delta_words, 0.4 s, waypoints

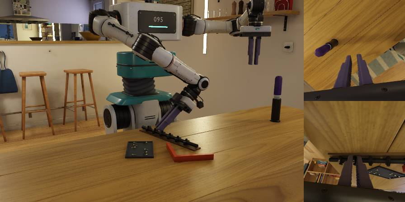R 34 350 1137, -67 71 -23, 35 3 -93, 10. L 480 92 1345, 0 100 0, -100 0 -2, 15. Base. Camera 379, 0 20 98, 100 0 0

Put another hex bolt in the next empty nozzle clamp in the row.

R right 1 up 4 away 1 L right 0 B500500500
